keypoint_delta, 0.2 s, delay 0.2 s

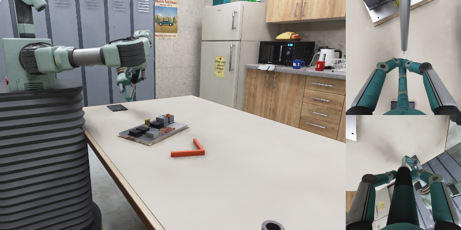R -194 180 1343, -26 80 54, -72 -53 45, 26, tips 0 -22 145, 21 13 146, -14 9 145. L -249 310 1437, 25 86 -44, -54 -25 -80, 0, tips 0 4 145, 5 -1 145, -5 -5 146. Base. Camera 421, 0 27 96, 100 -1 0

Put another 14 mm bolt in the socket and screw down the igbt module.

R500499500489492507510508494t500529483i465478473m534481470 L489515517475489463525513537t500472477i466518465m535522464 B500500500
